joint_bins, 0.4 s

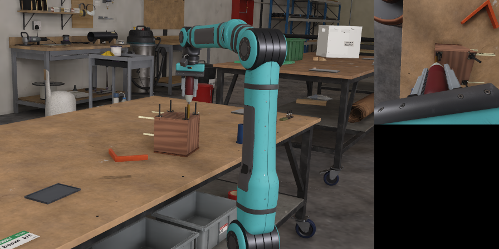R joints 37 -3 97 0 86 27, 518 -339 259, 1 0 -100, 89 45 1, 35. Base. Camera -501 1337 555, 51 -83 -21, -85 -53 3

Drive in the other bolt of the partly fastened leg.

128 128 130 128 126 128 0 128 128 128
